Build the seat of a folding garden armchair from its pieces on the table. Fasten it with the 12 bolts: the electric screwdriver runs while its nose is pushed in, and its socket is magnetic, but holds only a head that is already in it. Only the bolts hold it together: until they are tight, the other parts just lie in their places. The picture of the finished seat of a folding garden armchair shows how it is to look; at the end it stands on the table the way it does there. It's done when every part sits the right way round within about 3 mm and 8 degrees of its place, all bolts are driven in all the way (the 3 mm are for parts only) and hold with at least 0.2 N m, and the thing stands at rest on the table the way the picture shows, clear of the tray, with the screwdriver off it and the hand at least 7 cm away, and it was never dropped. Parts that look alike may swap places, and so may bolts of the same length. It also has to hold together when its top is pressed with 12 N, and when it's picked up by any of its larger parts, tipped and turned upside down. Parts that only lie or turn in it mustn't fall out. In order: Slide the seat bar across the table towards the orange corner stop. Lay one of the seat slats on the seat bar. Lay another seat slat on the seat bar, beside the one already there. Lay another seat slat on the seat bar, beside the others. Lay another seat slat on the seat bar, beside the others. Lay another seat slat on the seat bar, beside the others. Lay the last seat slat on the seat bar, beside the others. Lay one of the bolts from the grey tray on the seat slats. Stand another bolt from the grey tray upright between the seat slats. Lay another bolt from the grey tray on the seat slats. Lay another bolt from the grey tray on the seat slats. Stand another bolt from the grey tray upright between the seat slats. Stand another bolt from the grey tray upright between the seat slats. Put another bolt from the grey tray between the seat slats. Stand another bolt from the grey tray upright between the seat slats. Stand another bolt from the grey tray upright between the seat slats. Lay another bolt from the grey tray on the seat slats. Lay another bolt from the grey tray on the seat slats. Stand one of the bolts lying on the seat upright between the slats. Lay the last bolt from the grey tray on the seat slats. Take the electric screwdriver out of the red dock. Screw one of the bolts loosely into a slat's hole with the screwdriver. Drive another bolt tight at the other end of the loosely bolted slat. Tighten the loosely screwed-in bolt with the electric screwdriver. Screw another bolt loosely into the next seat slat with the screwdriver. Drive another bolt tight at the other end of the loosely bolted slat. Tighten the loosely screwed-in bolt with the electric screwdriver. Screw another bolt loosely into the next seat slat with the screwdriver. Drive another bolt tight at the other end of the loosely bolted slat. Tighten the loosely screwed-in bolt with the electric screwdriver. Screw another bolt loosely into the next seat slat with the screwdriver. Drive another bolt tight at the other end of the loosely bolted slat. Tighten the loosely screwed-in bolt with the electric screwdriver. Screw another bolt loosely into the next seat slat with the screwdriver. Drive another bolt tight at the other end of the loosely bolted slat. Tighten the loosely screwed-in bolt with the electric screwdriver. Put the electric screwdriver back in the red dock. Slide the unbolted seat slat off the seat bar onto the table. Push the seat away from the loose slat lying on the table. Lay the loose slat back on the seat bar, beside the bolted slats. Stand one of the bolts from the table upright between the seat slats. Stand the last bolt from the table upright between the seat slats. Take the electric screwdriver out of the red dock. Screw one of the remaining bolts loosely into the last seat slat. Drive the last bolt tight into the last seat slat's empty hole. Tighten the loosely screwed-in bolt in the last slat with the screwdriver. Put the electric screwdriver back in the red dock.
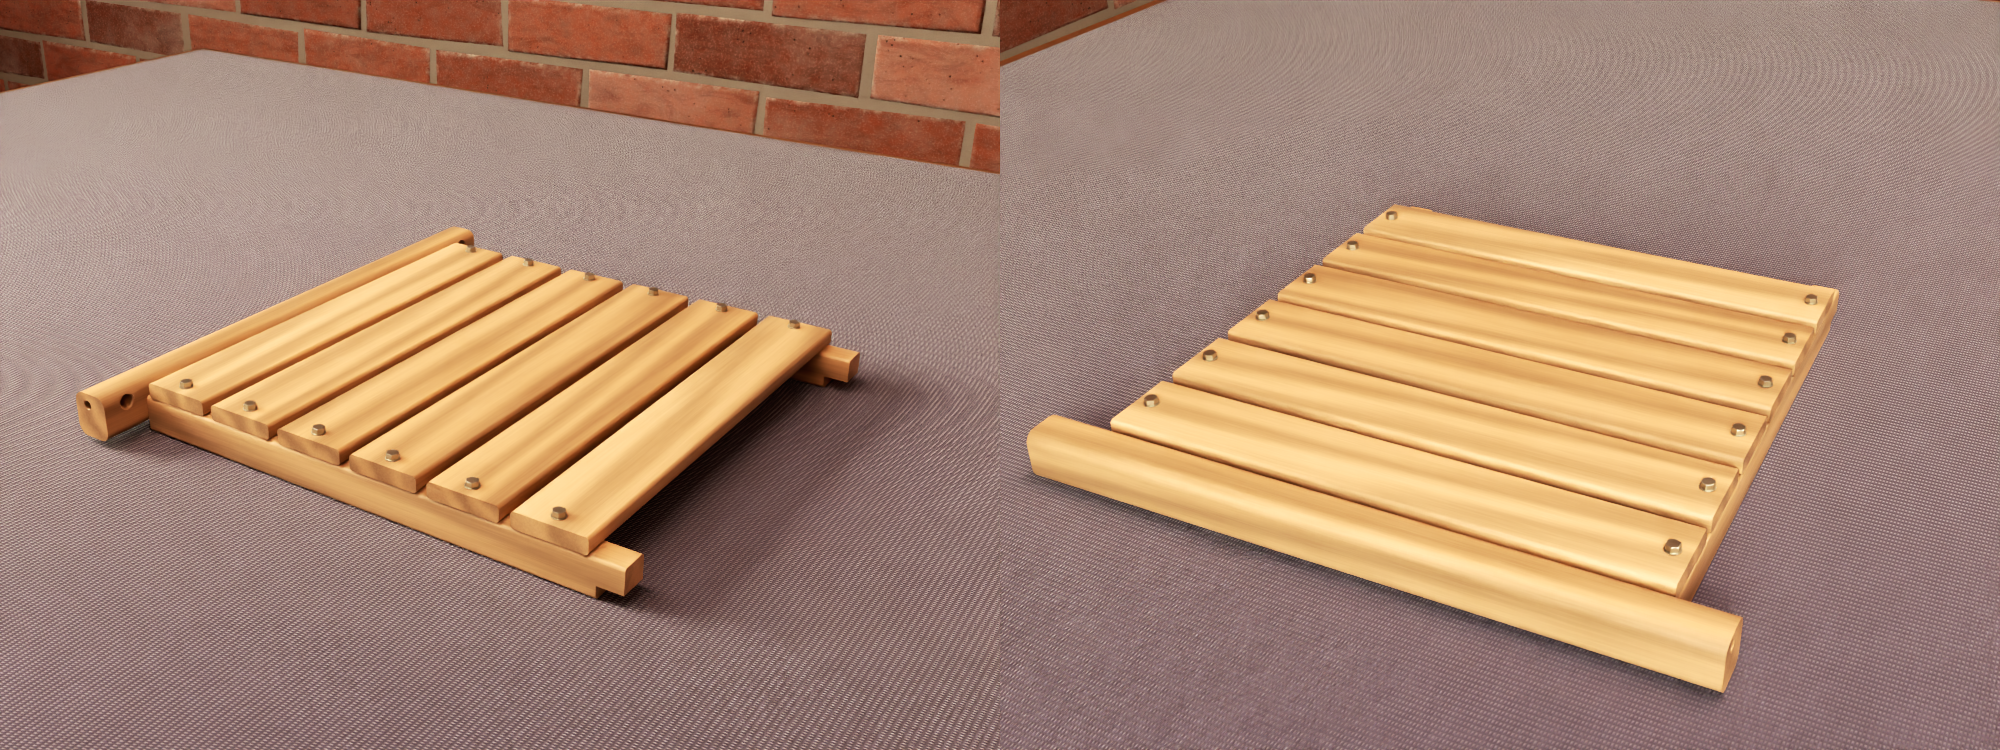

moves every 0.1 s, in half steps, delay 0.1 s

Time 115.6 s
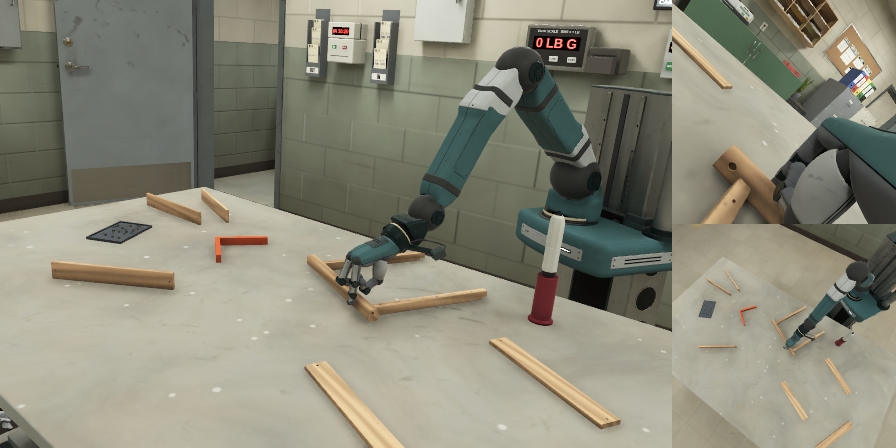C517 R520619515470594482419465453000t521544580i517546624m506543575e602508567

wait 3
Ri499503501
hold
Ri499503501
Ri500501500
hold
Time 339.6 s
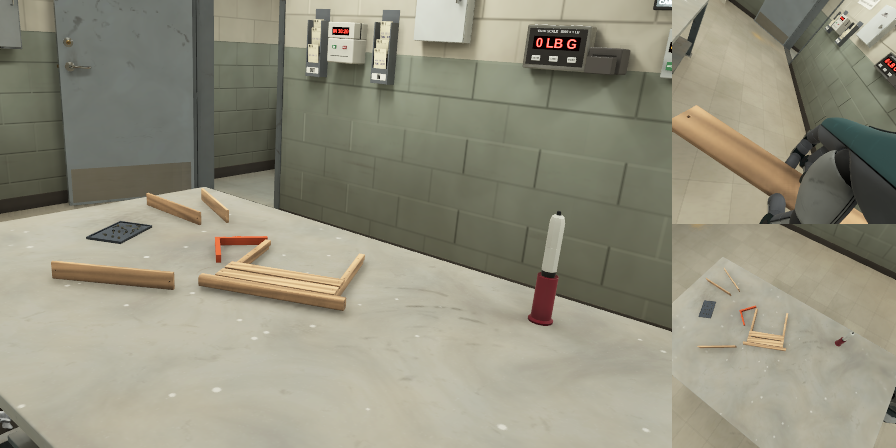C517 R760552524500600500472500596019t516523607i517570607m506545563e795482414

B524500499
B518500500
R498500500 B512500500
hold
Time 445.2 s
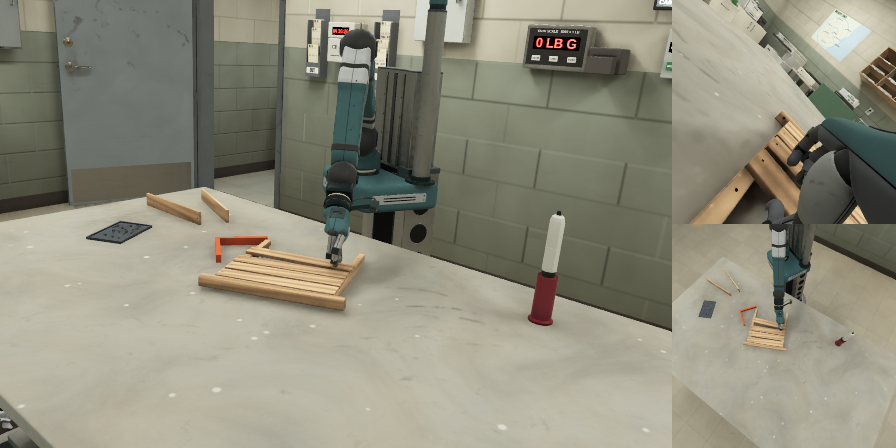C517 R511619558496597475486475404027t516518606i516577607m507543574e521502647

R416500532500518500500
R414500536500518500500
R414500536500518500500
R414502536500518500500
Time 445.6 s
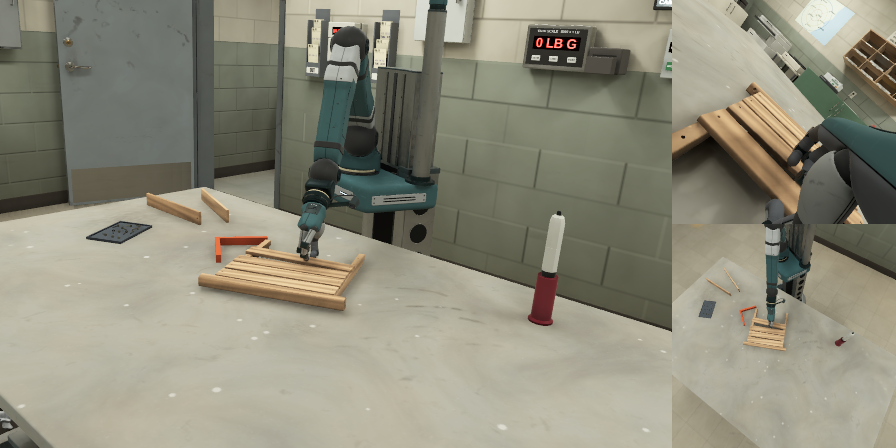C517 R495619565494597475474475407027t516518606i516577607m506543574e514501650

R412502536500520500500
R408500536500520500500
R408498536500520502500
R420498528500516502500
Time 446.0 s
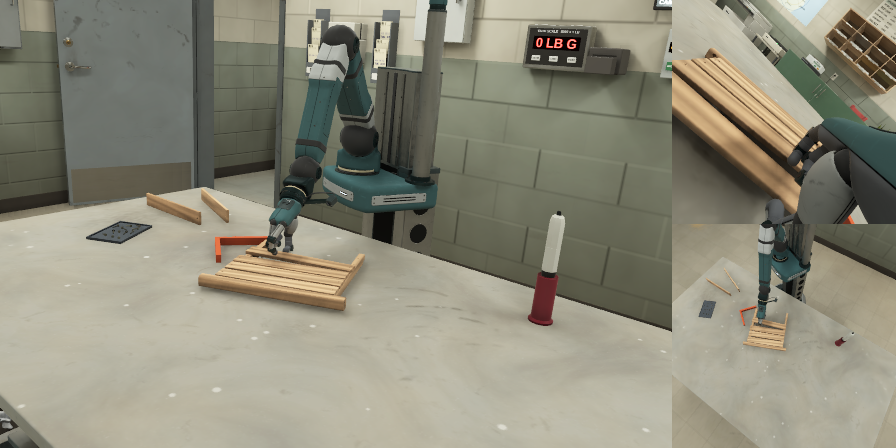C517 R478620572491597476462475411027t516518606i516577607m507543574e508500653

R448498506
R472500486
R486500478
R492500480
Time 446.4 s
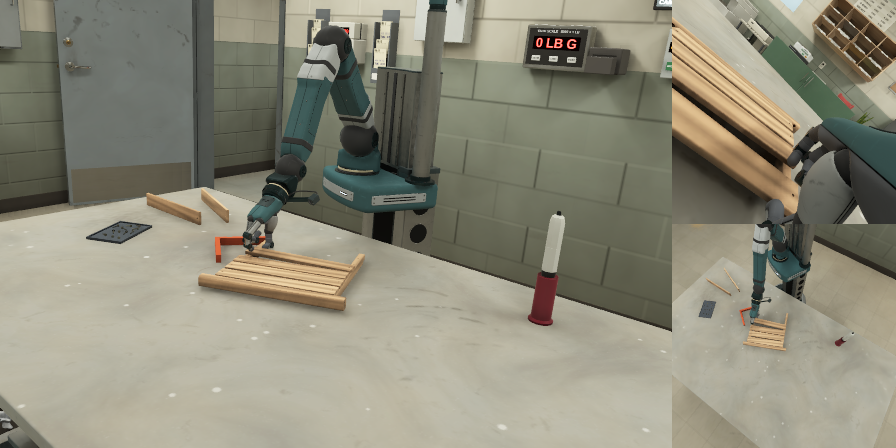C517 R466619574488597477455474414027t516518606i516577607m506543574e504501653

R496500486
R498500490
R500500494
R500500494500500500500
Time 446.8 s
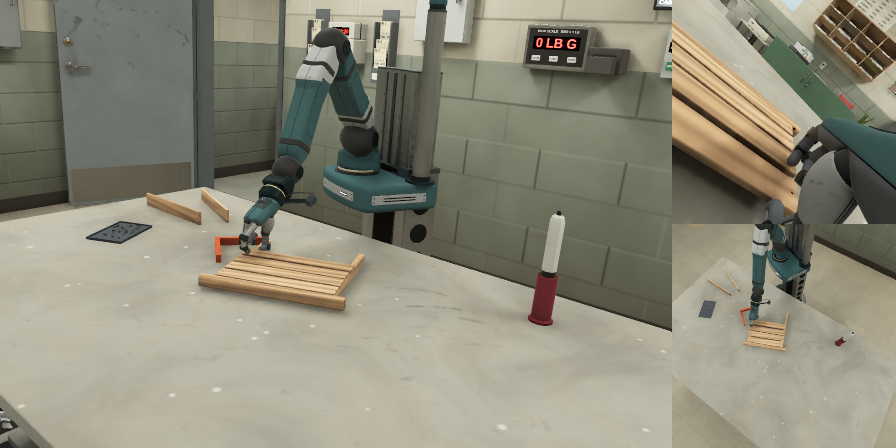C517 R465619570488597477456474414027t516518606i516577607m507543574e503502652

R500498496
hold
hold
hold
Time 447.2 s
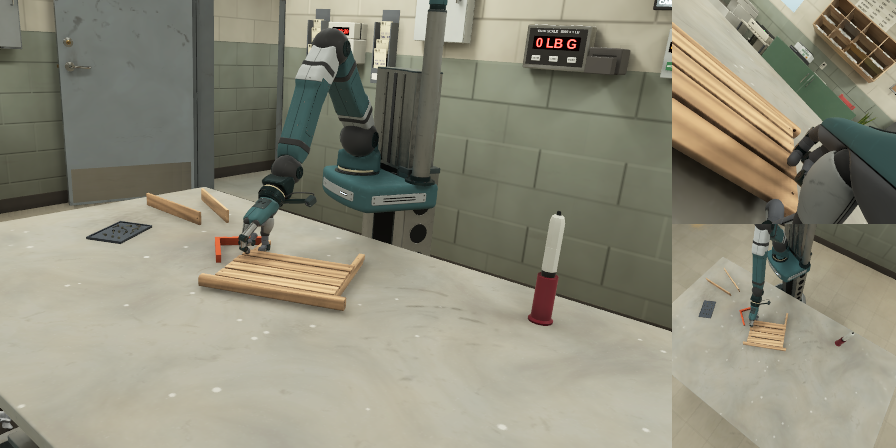C517 R465619570489597477456474414027t516518606i516577607m507543574e503503652

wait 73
R500494504
R504476512
R500458524500502500500
R486442538502504500500
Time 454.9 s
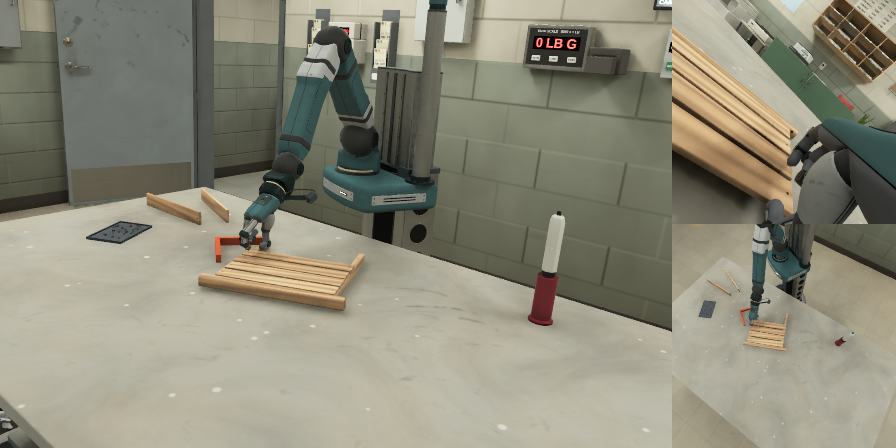C517 R466616571488597477456474414027t516518606i516577607m506543574e504501653

R466444552506508502500
R446464564508512502500
R434484570508514502500
R430494574508516502500
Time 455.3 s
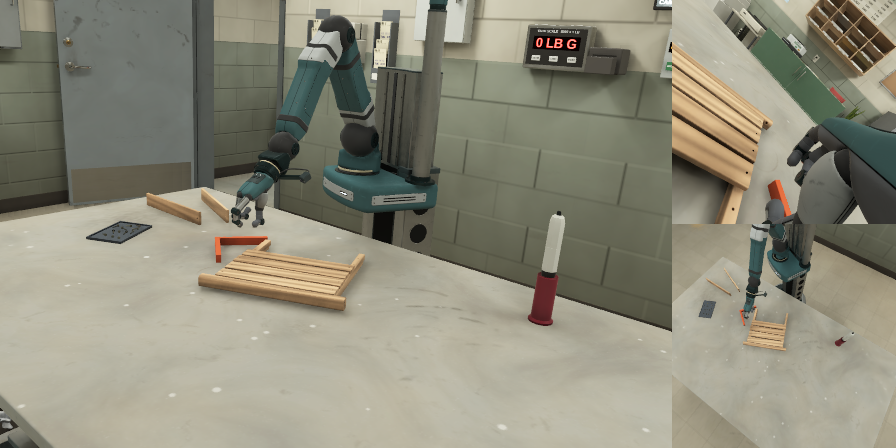C517 R458607582486597481450477416027t516518606i516577607m507543574e506494664

R432494578508516502500
R436494584510516500500
R438494588510516500500
R440494590508516502500
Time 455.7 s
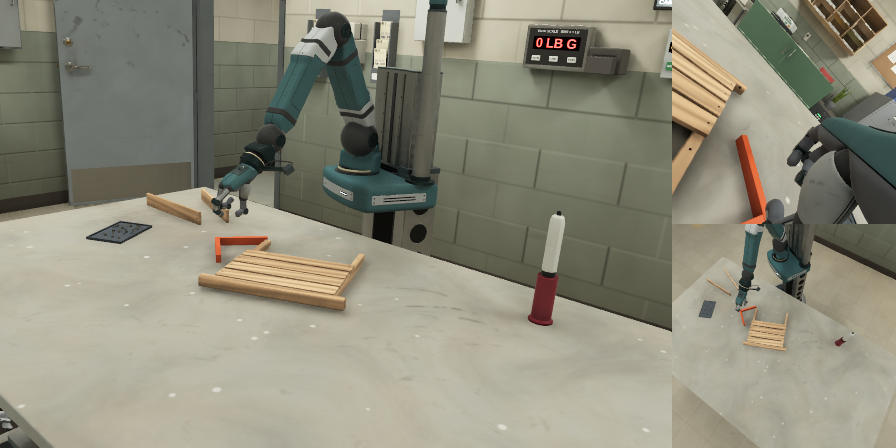C517 R445606598484598489441481421027t516518606i516577607m506543574e504492671

R442496594510516502500
R446500596510516500500
R452504598510518500500
R458504600508518498500
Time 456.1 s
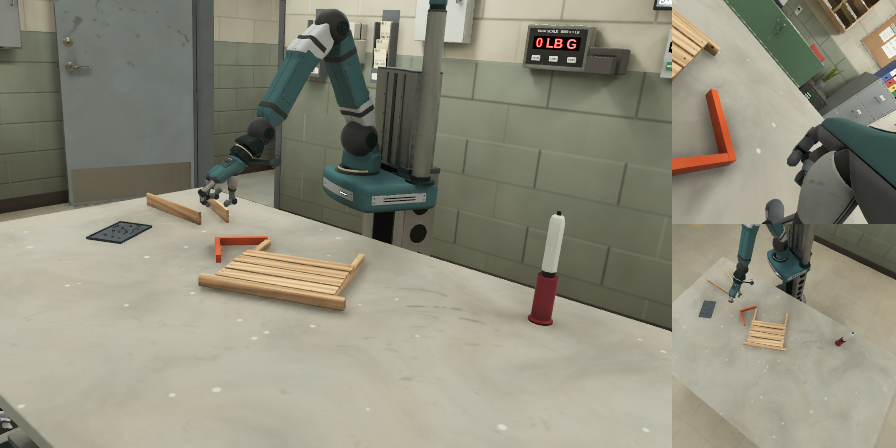C517 R434605617483598496433486427027t516518606i516577607m507543574e503489678

R464502600510516498500
R466502600510516498500
R466504602510518498500t500499500
R470506606510518498500
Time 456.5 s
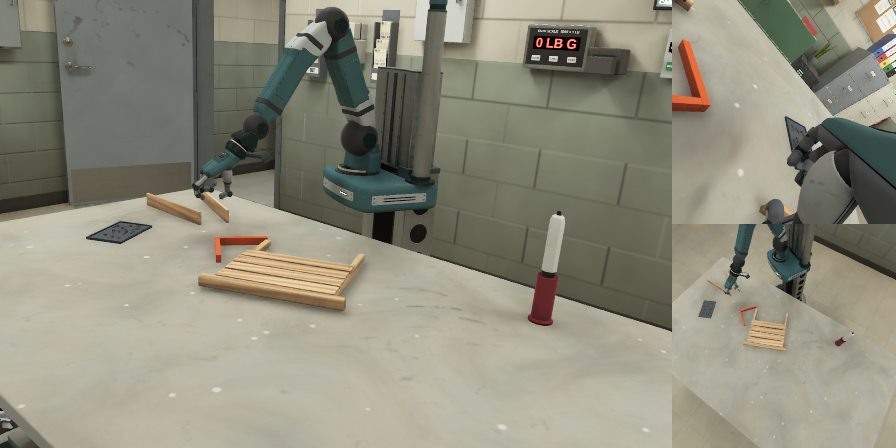C517 R427606640485599505423491437027t516518606i516577607m507543574e502488686

R476508608510518498500i500501500
R484510608510518498500
R488510606508518496500t500499500
R488510602508516496500
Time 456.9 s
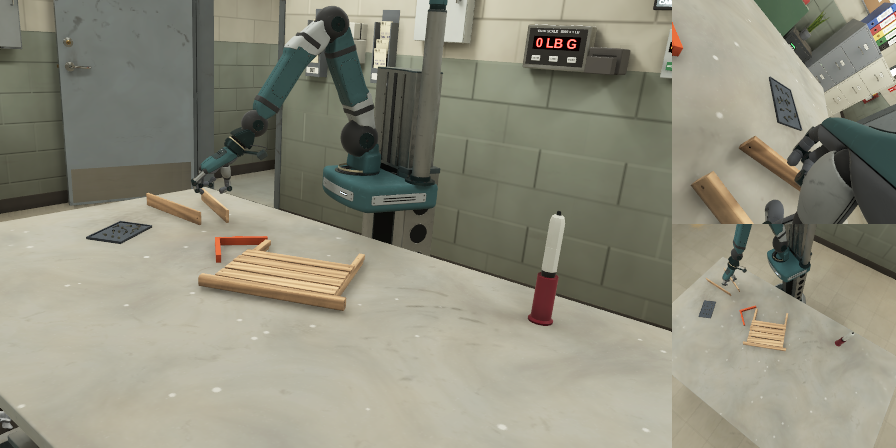C517 R424608661488599512416497446028t516517606i516577607m506543574e503487692

R488508590508514496500
R492504572506512498500t500499500
R496500550504508498500
R498498528
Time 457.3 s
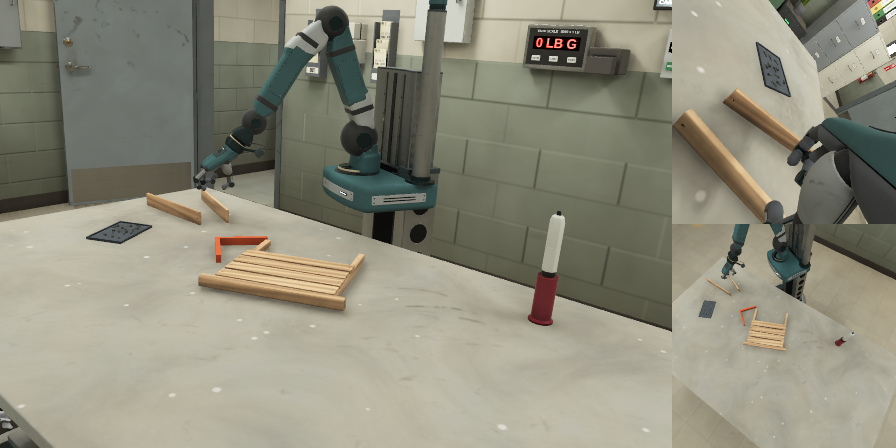C517 R422609674491598517412500453029t516516607i516577607m507543574e503487694

hold
hold
hold
hold
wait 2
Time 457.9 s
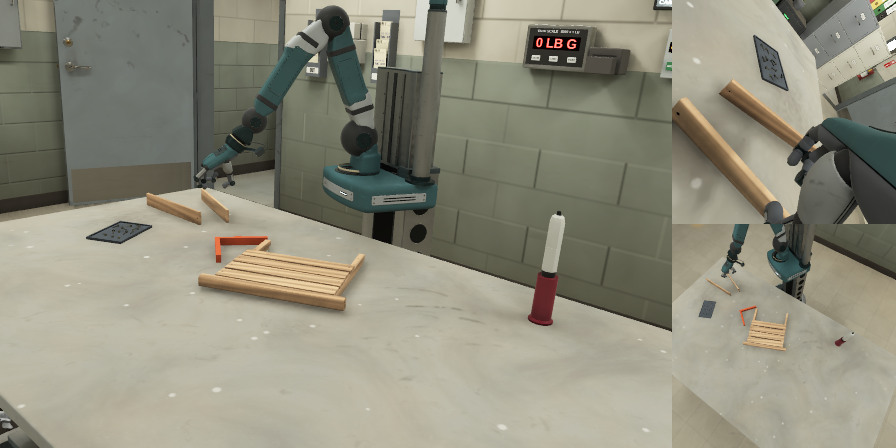C517 R422609676492598518411501454029t516516607i516577607m507543574e503486695

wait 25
R500502500
R498516500
R496532500
R500540502
R506540506
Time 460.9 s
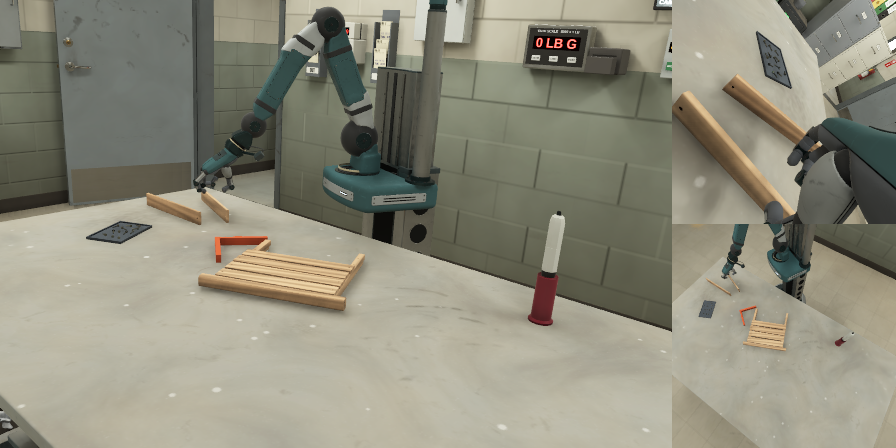C517 R422613676492598518411501454029t516516607i516577607m507543574e500487695

R514528508500502502500
R518516510
R520508510
R518504508
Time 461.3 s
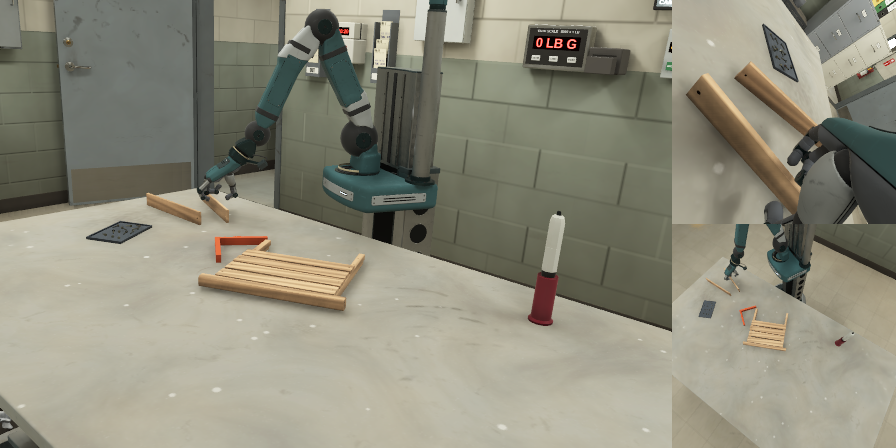C517 R425619678491598518411500455029t516516607i516577607m507543574e496489694

R512502506500502500500
R510500506
R506500504
hold
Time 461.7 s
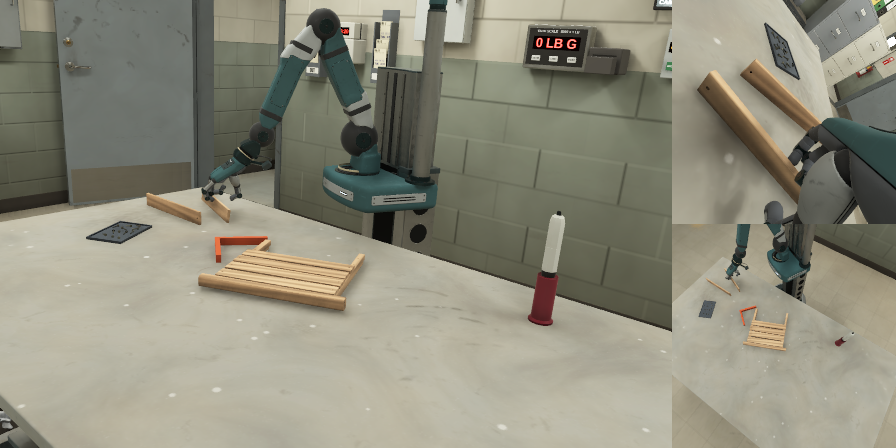C517 R427619679491598518410500455029t516516607i516577607m506543574e497489695

hold
hold
hold
hold
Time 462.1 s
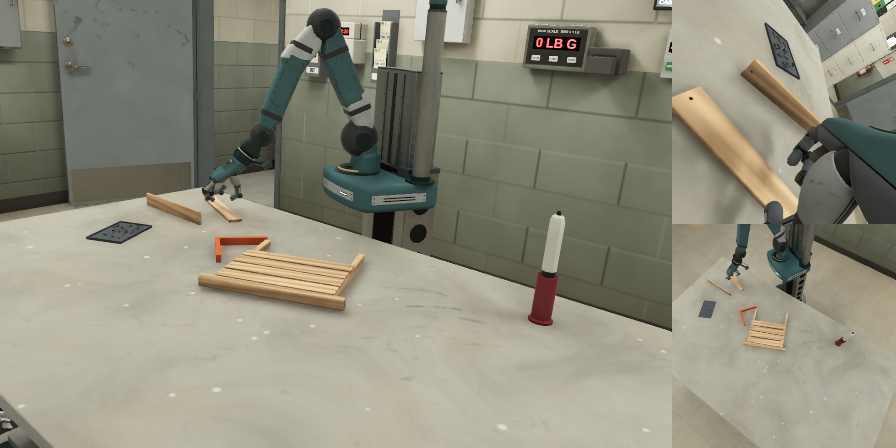C517 R427619679491598518410500455029t516516607i516577607m506543574e497489695

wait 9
R498510500500498500500
R496524498502496500500
R496530496
R498524496
R502516498
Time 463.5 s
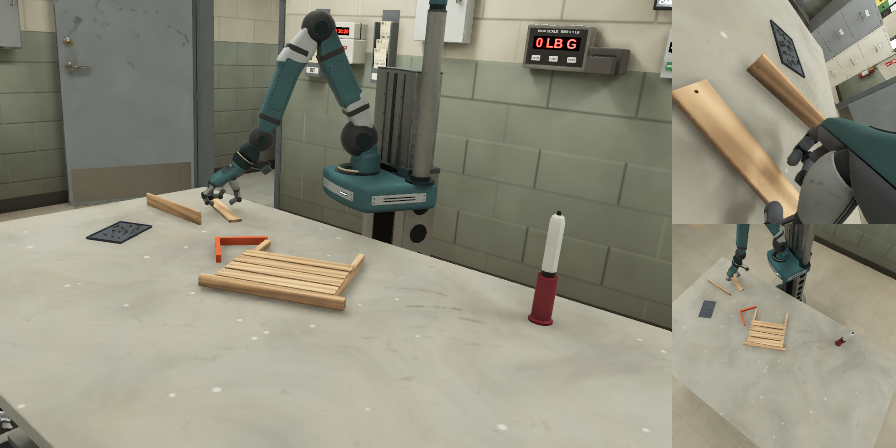C517 R427623679491598519411501454029t516516607i516577607m506543574e491491693

R502512500
R500508500
hold
R500500500
